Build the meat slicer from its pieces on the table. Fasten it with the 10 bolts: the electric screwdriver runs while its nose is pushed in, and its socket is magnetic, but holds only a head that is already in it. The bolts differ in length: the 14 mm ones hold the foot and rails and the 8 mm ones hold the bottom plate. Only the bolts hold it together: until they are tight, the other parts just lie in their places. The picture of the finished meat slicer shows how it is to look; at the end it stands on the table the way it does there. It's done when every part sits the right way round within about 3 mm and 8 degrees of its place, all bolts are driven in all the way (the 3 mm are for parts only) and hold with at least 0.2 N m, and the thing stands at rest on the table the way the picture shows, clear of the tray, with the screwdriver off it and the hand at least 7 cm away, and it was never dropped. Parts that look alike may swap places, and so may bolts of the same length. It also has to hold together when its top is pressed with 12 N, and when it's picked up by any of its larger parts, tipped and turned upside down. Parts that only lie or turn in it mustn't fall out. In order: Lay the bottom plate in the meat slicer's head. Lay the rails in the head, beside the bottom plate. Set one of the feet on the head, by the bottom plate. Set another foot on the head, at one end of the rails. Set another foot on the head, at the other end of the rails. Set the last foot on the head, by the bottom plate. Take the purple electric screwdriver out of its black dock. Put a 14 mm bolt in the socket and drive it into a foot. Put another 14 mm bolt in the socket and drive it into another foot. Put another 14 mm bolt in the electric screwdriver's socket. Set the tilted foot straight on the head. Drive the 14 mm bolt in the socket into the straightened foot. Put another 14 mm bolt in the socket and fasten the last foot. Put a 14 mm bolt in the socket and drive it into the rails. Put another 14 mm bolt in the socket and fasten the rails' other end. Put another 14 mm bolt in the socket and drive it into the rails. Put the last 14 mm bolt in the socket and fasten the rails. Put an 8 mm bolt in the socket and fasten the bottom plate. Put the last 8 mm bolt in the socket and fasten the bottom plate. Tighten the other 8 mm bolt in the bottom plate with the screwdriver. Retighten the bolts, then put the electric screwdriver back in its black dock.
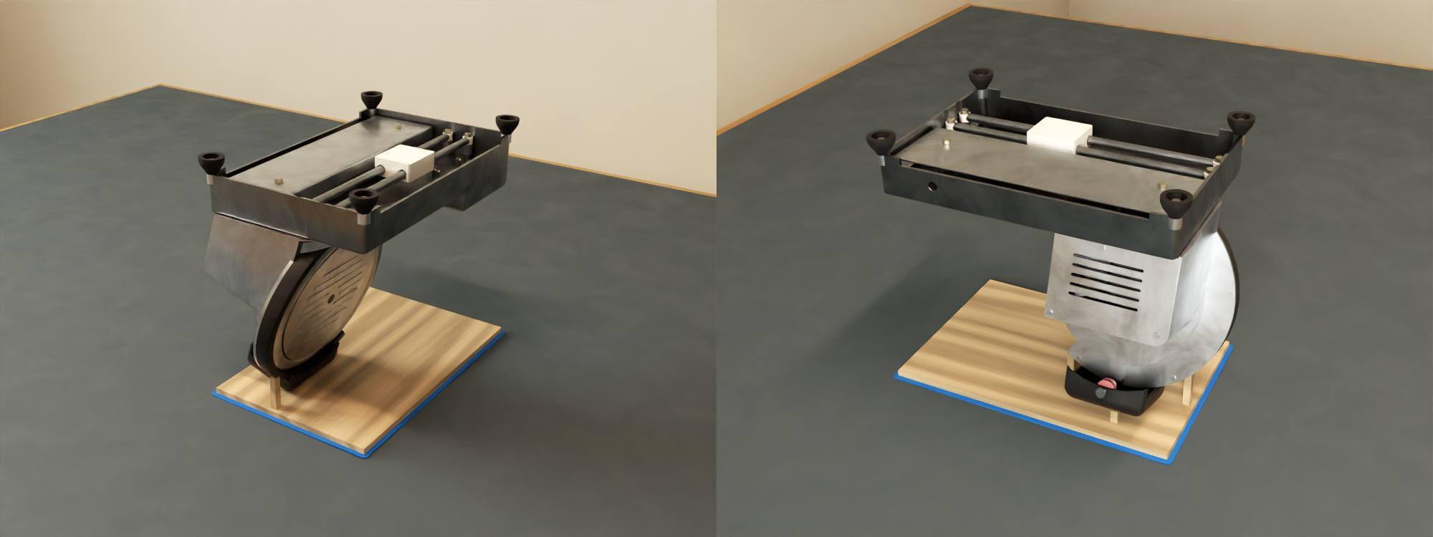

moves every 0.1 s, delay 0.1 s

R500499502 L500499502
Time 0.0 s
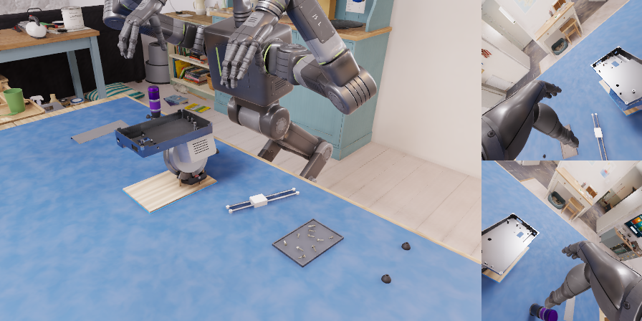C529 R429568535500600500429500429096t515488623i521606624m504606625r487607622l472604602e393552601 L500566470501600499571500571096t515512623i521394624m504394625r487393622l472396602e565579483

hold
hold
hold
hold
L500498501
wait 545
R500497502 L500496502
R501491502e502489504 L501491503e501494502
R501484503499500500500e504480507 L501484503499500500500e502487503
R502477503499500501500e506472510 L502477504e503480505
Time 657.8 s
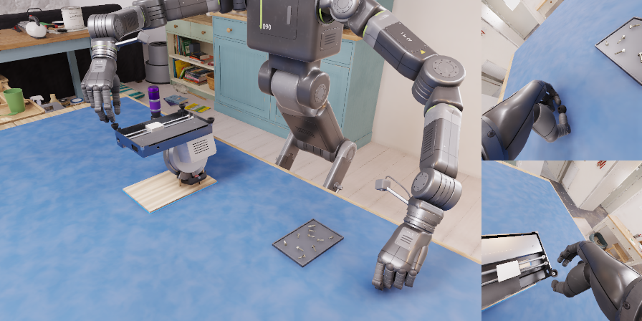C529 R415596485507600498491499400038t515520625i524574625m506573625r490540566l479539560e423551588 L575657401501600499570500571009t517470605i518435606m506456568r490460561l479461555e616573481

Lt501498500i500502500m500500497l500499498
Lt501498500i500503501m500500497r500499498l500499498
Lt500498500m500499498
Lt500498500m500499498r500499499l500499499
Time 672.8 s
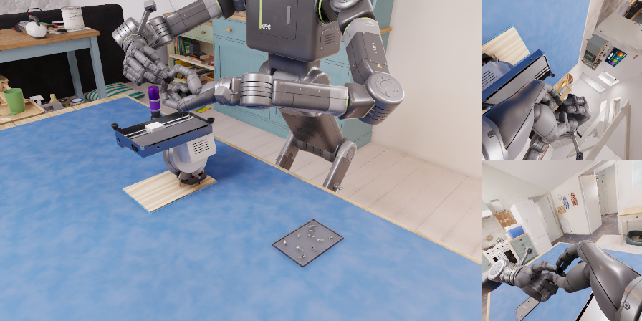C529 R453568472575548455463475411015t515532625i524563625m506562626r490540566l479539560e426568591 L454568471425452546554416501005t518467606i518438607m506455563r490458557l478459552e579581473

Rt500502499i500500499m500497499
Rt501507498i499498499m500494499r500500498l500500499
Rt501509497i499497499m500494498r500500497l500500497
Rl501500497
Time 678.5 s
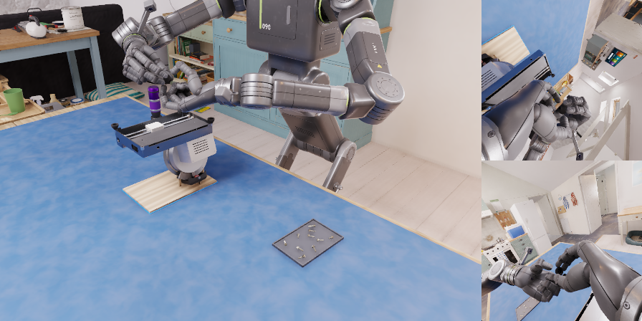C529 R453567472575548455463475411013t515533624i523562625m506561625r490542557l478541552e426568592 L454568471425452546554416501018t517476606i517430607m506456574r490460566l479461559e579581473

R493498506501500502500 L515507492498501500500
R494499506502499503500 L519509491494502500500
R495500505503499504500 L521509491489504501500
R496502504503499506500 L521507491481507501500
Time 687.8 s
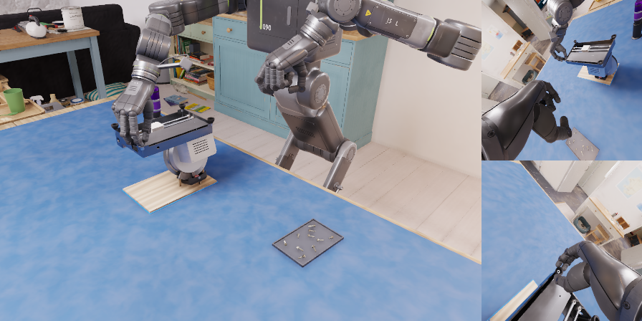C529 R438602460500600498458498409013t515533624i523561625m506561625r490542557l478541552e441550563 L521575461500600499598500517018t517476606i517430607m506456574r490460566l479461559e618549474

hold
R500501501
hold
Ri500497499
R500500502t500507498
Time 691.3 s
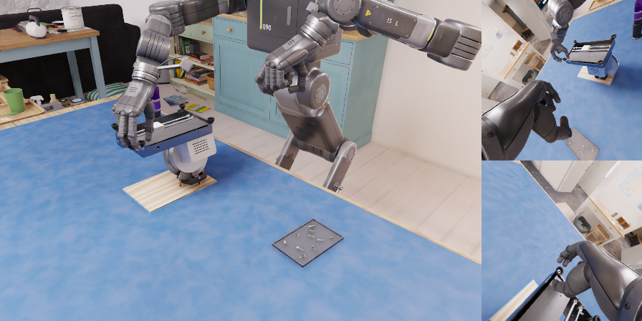C529 R438603460500600498458498409036t514521624i524573625m506573625r490540562l478540555e441551563 L521575461500600499598500517018t517476606i517430607m506456574r490460566l479461559e618549474

Rt501499500
R500497501r500500502l500500502
R500493502r500500502
R501489502
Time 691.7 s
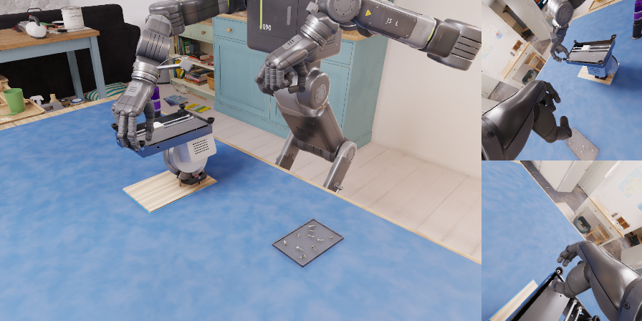C529 R438603460500600498458498409038t515520624i524573625m506573625r490540565l479538559e441551563 L521575461500600499598500517018t517476606i517430607m506456574r490460566l479461559e618549474

R500486502l500501501
R500485502
R500486502
R500489501
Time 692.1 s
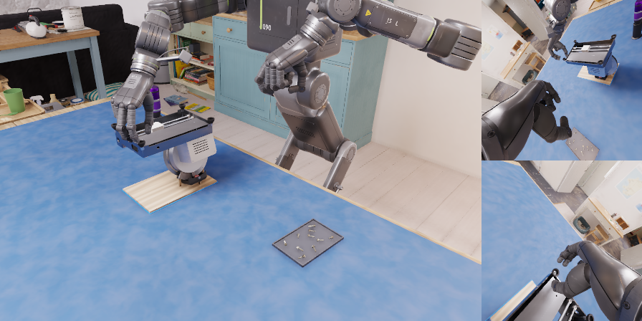C529 R438598460500600498458498409038t515520624i524573625m506573625r490540566l478539560e440549563 L521575461500600499598500517018t517476606i517430607m506456574r490460566l479461559e618549474

R500493501
hold
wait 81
R500498502t500497500i500503500m500503500 Lt500498500i500502500
R500496503t500491500i500509500m500509500 L500497501t501492500i501508500
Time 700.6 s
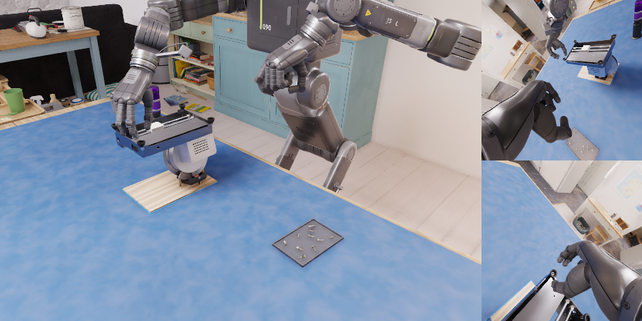C529 R438596460500600498458498409038t515520624i524573625m506573625r490540566l478539560e440547563 L521575461500600499598500517018t517476606i517430607m506456574r490460566l479461559e618549474

R499493505500499500500t500488500i500512500m500512500 L500496500t500495500i500501500
R498490513499496499500t500491500 L502500495t501493498i501506498m500500498r500500498l500499499
R496489524499492497500m500504500e478496523 L504507490501499499500t501488495i502511494m500500497r500500497l501500497
R493489537499488496500 L506518483503498498500t502485493i503516492m500500497r500500497l501500497
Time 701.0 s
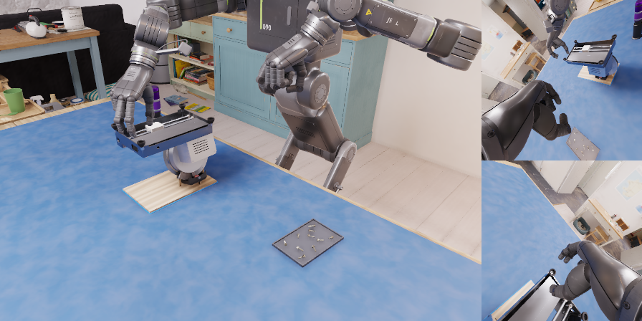C529 R438594462501600497460498408059t515510624i524584625m506584625r490540566l478539560e438547565 L521575460500600499599500517010t517470606i517434607m506456574r490460566l479461559e618549474

R492489547499485495500 L507528477503498498500t501487494i502513494m500500497r500500497l501500497
R492492555499484494500 L509536473503497498500t501491497i501508498m500500497r500500497l500500497
R493494558498483493500 L510539472502495498500t501494499i501505501m500500497r500500497
R492495560498484493500e475507558 L510541472501494497500t499508503i499493505m500501504r500500502l500500502
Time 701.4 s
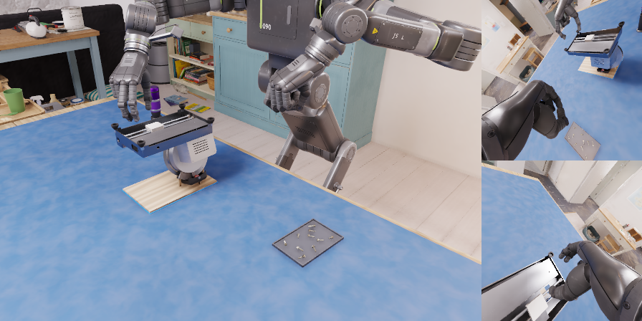C529 R435590479507600496477498403062t515508624i524585625m506585625r490540566l478539560e425547582 L524585451503600503598497520000t519458602i520446602m506456569r490460562l479461555e619550475

R492496560499486493500 L509541473500493497500t499509504m500501504r500500504
R493497561499488493500 L509538475499492497500i499493503m500500505
R494498561499489494500 L511536475498492497500i499498501r500500502l500500502
R494499561499490496500 L511534476498491497500r500500502l500500502
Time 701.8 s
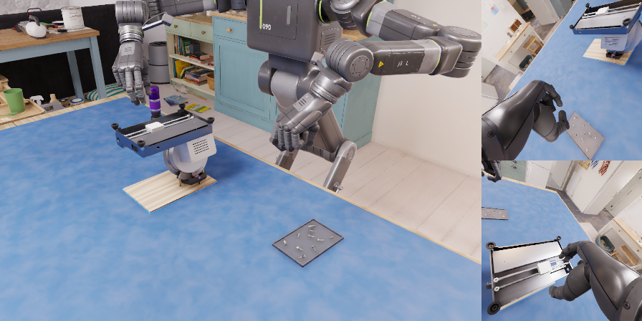C529 R433589502516599496496496400062t515508624i524585625m506585625r490540566l478539560e417550605 L528602440506600505595493529002t518466606i519440607m506457573r490460564l479461557e618554475

R494500560500491497500 L511533477498491498500
R494501560500492499500e501498555 L512532479497491499500l500500501
R493502560500492501500 L513531480497491500500l500500501
R492501560500493504500 L513529480497491501500
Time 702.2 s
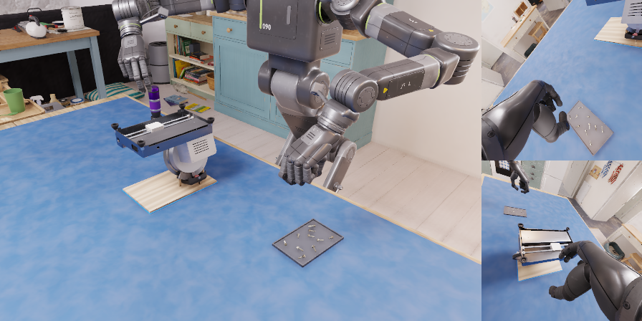C529 R430589525520598497508495400062t515508624i524585625m506585625r490540566l478539560e415552628 L532616430509600504591491540003t517467607i518439607m506457574r490460566l479461559e617558476

R491502560500493506500 L513528481497492502500
R491502559500493507500 L513526482497493502500
R491503557501493509500 L513525482497493503500
R492506550501494509500 L512522484497494504500
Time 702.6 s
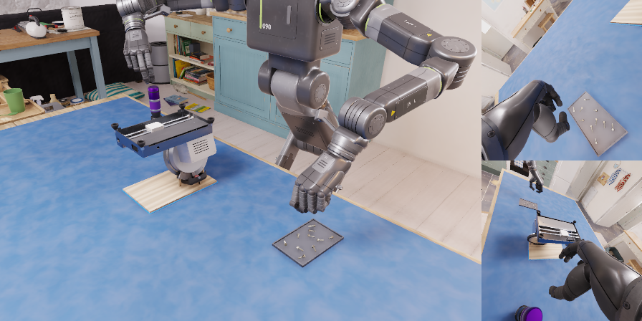C529 R426590549513599497518495402062t515508624i524585625m506585625r490540566l478539560e419549650 L537628422506600502586494551004t517467607i518439607m506457574r490460566l479461560e617561477

R494509540501495508500 L511519487498495504500
R496511527501497505500 L508513491
R497512516501498503500 L505508494499498501500
R498511507 L502504497499499501500
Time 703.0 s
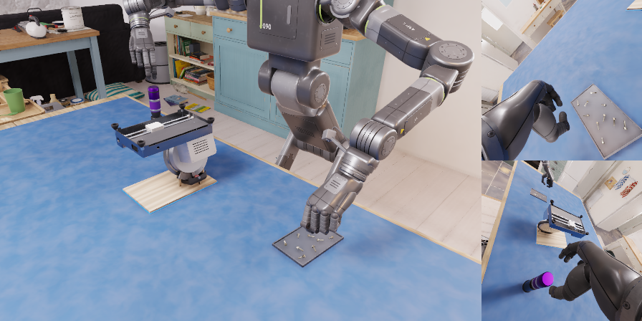C529 R424593565502600498525498403062t515508624i524585625m506585625r490540566l478539560e426545665 L541636417502600499583499556004t517467607i518439607m506457574r490460566l479461560e617564477

R499509503 L501501499
hold
hold
L500499500
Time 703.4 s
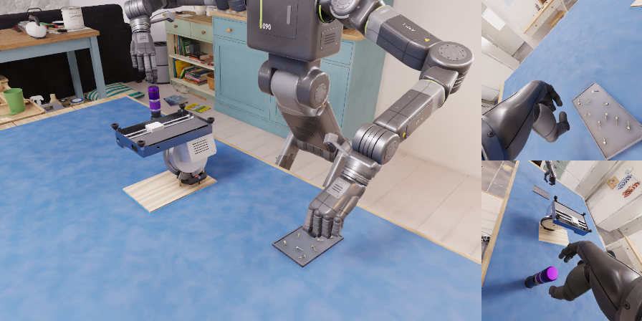C529 R423597567501600499526499403062t515508624i524585625m506585625r490540566l478539560e427546666 L542637416501600499582500557004t517467607i518439607m506457574r490460566l479461560e617564478

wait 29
R500500500
R500502500
R500505500
R500509501
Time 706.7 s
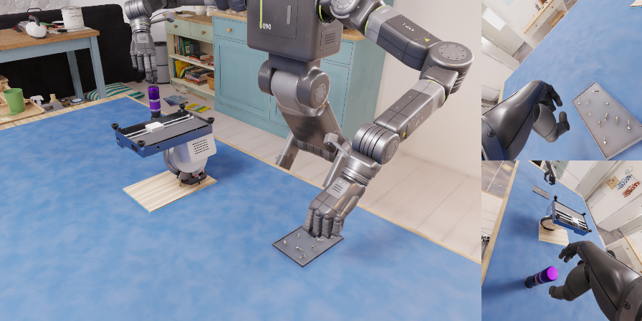C529 R423597567501600499525499403062t515508624i524585625m506585625r490540566l478539560e427546666 L542637416501600499582500557004t517467607i518439607m506457574r490460566l479461560e617564478

R500513501
R500518502
R500523501
R500526501
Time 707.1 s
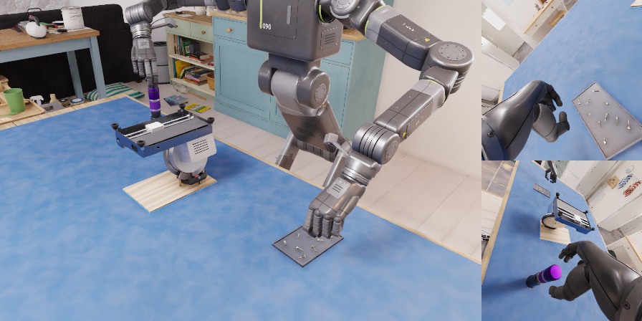C529 R423602567501600499525499403062t515508624i524585625m506585625r490540566l478539560e427547666 L542637416501600499582500557004t517467607i518439607m506457574r490460566l479461560e617564478

R500528500
R500527500
R500525501
R500522501e498503497
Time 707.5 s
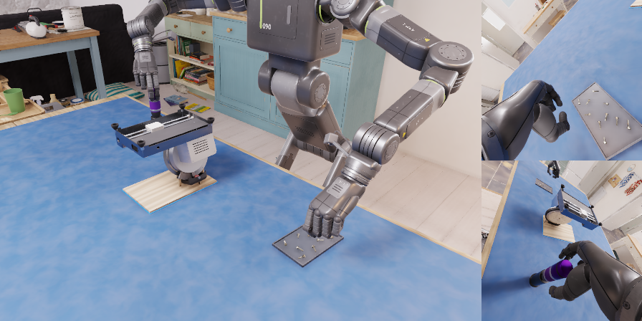C529 R423613567501600499525499403062t515508624i524585625m506585625r490540566l478539560e426550665 L542637416501600499582500557004t517467607i518439607m506457574r490460566l479461560e617564478

R500518500 Le499497499
R500514499
R500510500
R500508501
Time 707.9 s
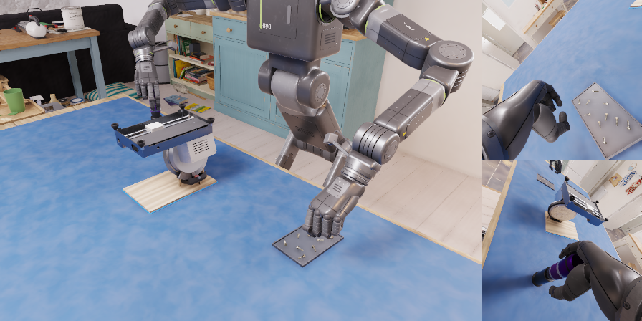C529 R423621567501600499525499403062t515508624i524585625m506585625r490540566l478539560e426550663 L542636416501600498582500557004t517467607i518439607m506457574r490460566l479461560e617563477

R499504500
R500503500
hold
R500501501
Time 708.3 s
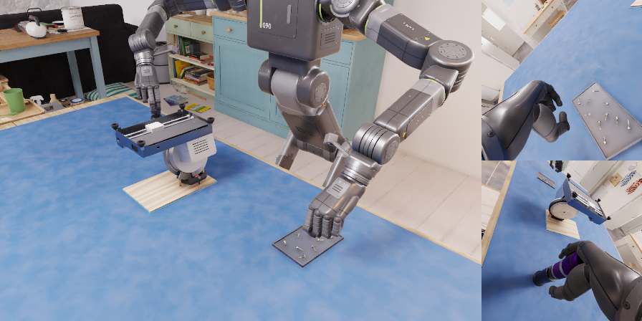C529 R423623567500600499525499403062t515508624i524585625m506585625r490540566l478539560e426551662 L542637416501600499582500557004t517467607i518439607m506457574r490460566l479461560e617563477

hold
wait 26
Rt500504500i500496500m500497500
Rt500506500i500494500m500495500
hold
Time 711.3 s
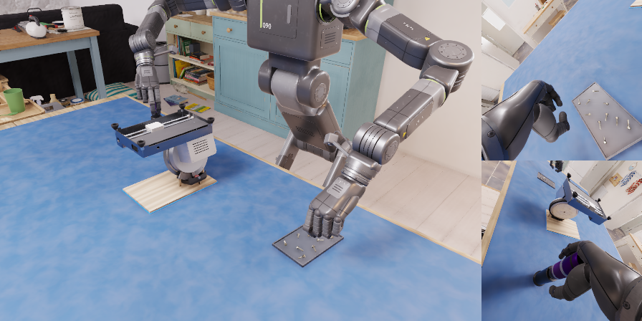C529 R423623567500600499525499403058t515510624i524583625m506584625r490540566l478539560e426551662 L542637416501600499582500557004t517467607i518439607m506457574r490460566l479461560e617563477

Rt500505500i500495500m500495500
Rt500504500i500495500m500495500
Rt500504500m500495500
Rt500504500i500496500m500495500
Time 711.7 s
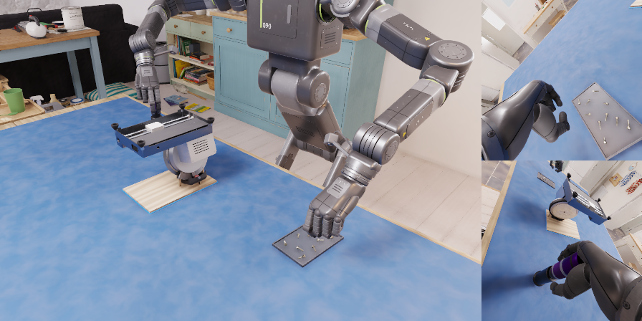C529 R423623567500600499525499403046t515516624i524577625m506577625r490540566l478539560e426551662 L542637416501600499582500557004t517467607i518439607m506457574r490460566l479461560e617563477

Rt500504500i500496500m500495500
Rt500504500i500496500m500495500
Rt500504500i500496500m500495500
Rt500504500i500501500m500501500
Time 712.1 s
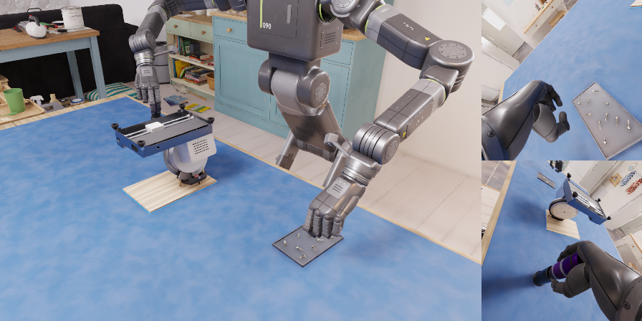C529 R423623567500600499525499403037t515521624i524573625m506572625r490540566l478539560e426551662 L542637416501600499582500557004t517467607i518439607m506457574r490460566l479461560e617563477

Rt500504500m500501500
Rt500504500
Rt499504500
Rt499502500
Rt501511497i499495499m500494498r500500499l501500499
Rt502523492i499488498m500488496r500500497l501500497
Rt504533487i498484496m500483494
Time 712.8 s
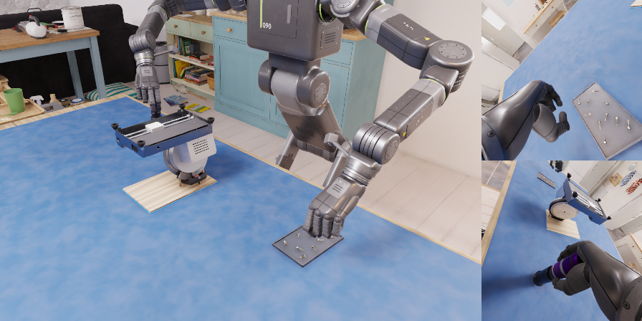C529 R423623567501600499525499403032t515526625i524573625m506573625r490540566l479539560e426551662 L542637416501600499582500557004t517467607i518439607m506457574r490460566l479461560e617563477

Rr500500497l501500497
Ri498484496m500483494r500500497l501500497
hold
Rr500500497l500500498
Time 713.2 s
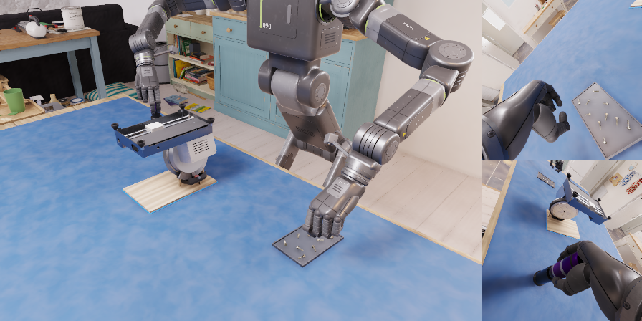C529 R423624567500600499525499403029t515528624i524572625m506571625r490540561l479539555e426551662 L542637416501600499582500557004t517467607i518439607m506457574r490460566l479461560e617563477

Rr500501497l500500498
Rl500500498
Rr500501498l500501498
Rr500501498
Rl500501499
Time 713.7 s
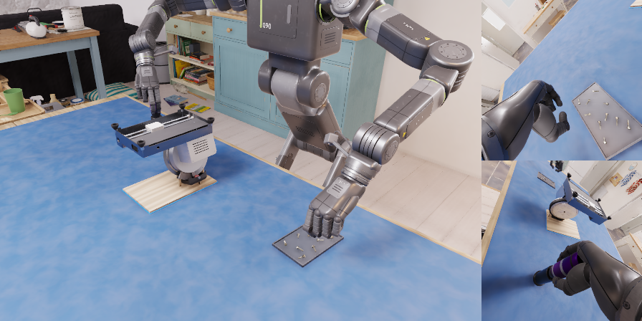C529 R423624567500600499525499403029t516528624i524571625m507571625r490541557l479540552e426551662 L542637416501600499582500557004t517467607i518439607m506457574r490460566l479461560e617563477

Rr500501499l500501499
Rr500501499
Rl500501499
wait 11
R500498500
R500494500
R500489500m499484494
R500482500
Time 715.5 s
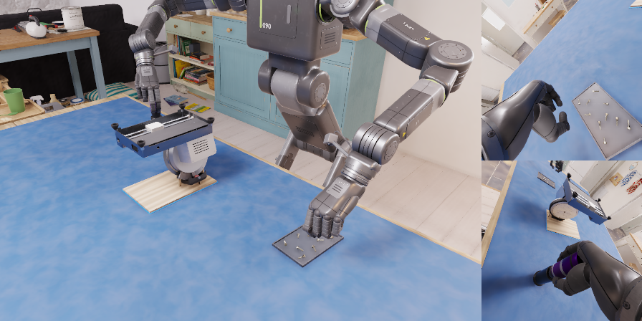C529 R423623567501600499525499403029t516528624i524571625m507571625r490543556l478542551e426551662 L542637416501600499582500557004t517467607i518439607m506457574r490460566l479461560e617563477

R500475500
R500469500
R500466500
R500465500
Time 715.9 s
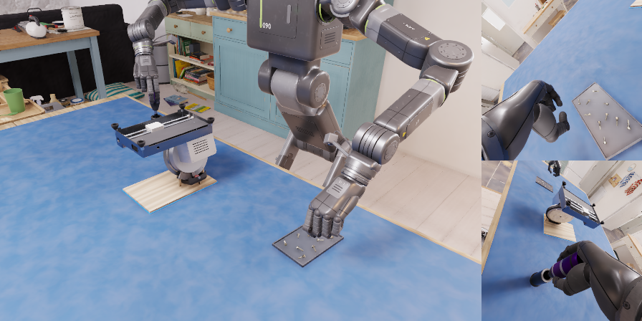C529 R423613567500600499525499403028t516528624i524572625m506571625r490543556l478542551e426549664 L542637416501600499582500557004t517467607i518439607m506457574r490460566l479461560e617563477

R499464500
R500467501
R501472501
R500478500
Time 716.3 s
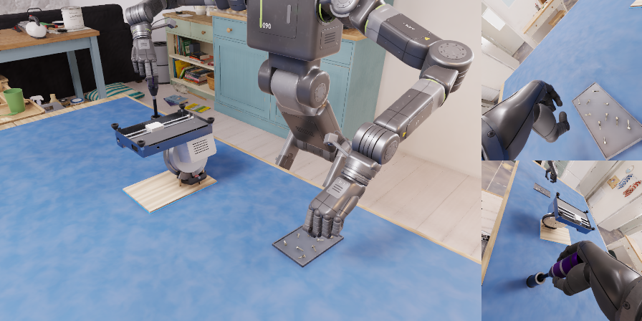C529 R423600567500600499526499403028t516528624i524572625m506571625r490543556l478542551e427546666 L542637416501600499582500557004t517467607i518439607m506457574r490460566l479461560e617563477

R500484500500500500500
R500490500
hold
hold
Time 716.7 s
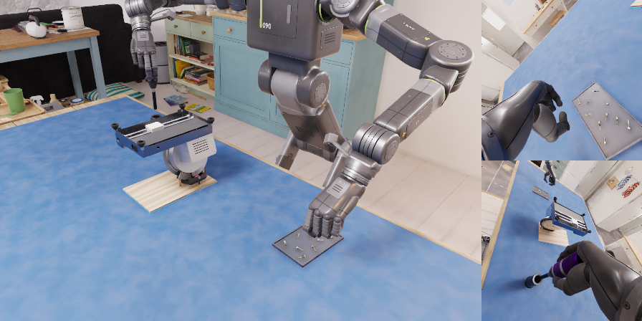C529 R423595567500600499526499403028t516528624i524572625m506571625r490543556l478542551e427544666 L542637416501600499582500557004t517467607i518439607m506457574r490460566l479461560e617563477

hold
hold
hold
Rt502531487
hold
hold
hold
hold
hold
hold
hold
hold
hold
Rm500484495
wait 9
Rt501531488
hold
hold
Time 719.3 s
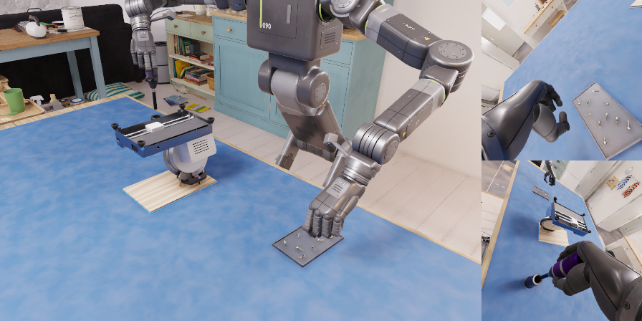C529 R423595567500600499526499403028t515528624i524572625m506571625r490543556l478542551e427544666 L542637416501600499582500557004t517467607i518439607m506457574r490460566l479461560e617563477

hold
hold
Rt503531487
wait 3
Rm500484494
hold
hold
Rm499484494
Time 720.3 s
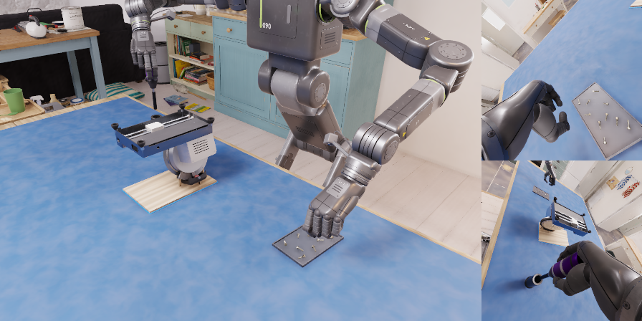C529 R423595567500600499526499403028t515528624i524571625m506571625r490543556l478542551e427544666 L542637416501600499582500557004t517467607i518439607m506457574r490460566l479461560e617563477

hold
hold
hold
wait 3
Rt504531488
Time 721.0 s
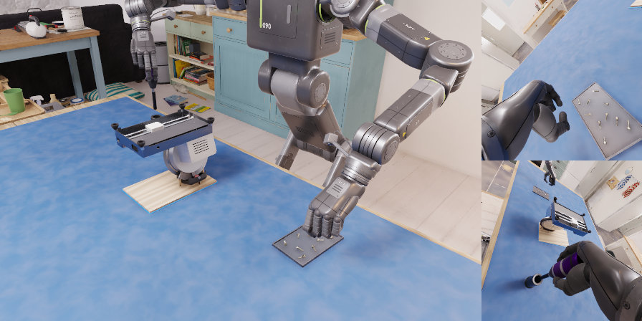C529 R423595567500600499526499403028t515528624i524571625m505571625r490543556l478542551e427544666 L542637416501600499582500557004t517467607i518439607m506457574r490460566l479461560e617563477

hold
hold
hold
Rt502531488
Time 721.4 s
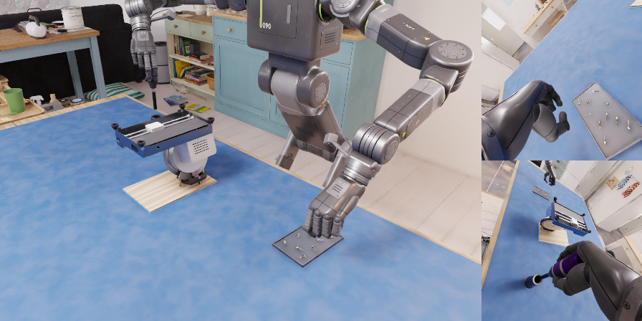C529 R423595567500600499526499403028t516528624i524571625m505571625r490543556l478542551e427544666 L542637416501600499582500557004t517467607i518439607m506457574r490460566l479461560e617563477

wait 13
Rt501531488
hold
hold
hold
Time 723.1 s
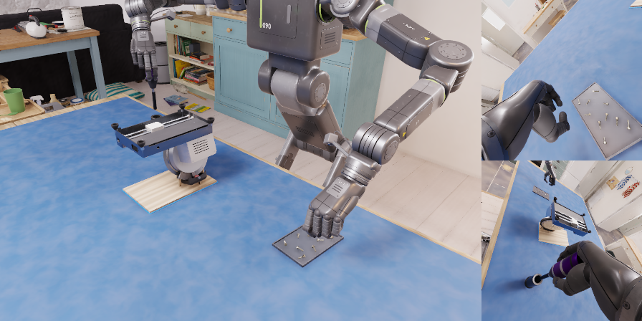C529 R423595567500600499526499403028t515528624i524571625m505571625r490543556l478542551e427544666 L542637416501600499582500557004t517467607i518439607m506457574r490460566l479461560e617563477

Rt503531488
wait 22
Rt504531488
hold
hold
hold
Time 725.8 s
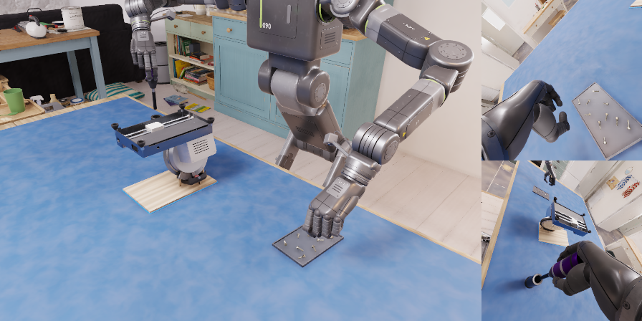C529 R423595567500600499526499403028t516527624i524571625m505571625r490543556l478542551e427544666 L542637416501600499582500557004t517467607i518439607m506457574r490460566l479461560e617563477

hold
Rt502531488
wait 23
Rt502531488
hold
hold
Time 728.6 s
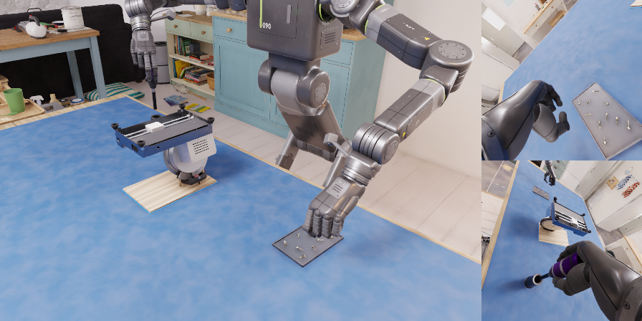C529 R423595567500600499526499403028t515527624i524571625m505571625r490543556l478542551e427544666 L542637416501600499582500557004t517467607i518439607m506457574r490460566l479461560e617563477

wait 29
Ri498484496
hold
hold
hold
Rt502531488
hold
hold
hold
hold
